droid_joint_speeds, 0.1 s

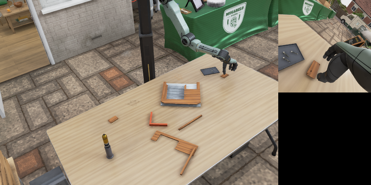R joints 46 30 62 39 -88 -85, 569 -322 63, 3 2 -100, 78 62 3, 65, tips 19 14 148, 27 98 150, 5 98 150, -16 99 145. Torso joints 695. Base. Camera -93 -2105 1331, -6 78 -63, 100 0 -10

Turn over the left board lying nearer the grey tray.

[-0.03, -0.07, -0.14, 0.01, 0.18, -0.11, 0.32, 0.000, -0.014, 0.000, 0.000, 0.012, 0.000, -0.002, 0.015, 0.000, 0.000, 0.013, 0.000, 0.000, 0.000, 0.000, 0.00]
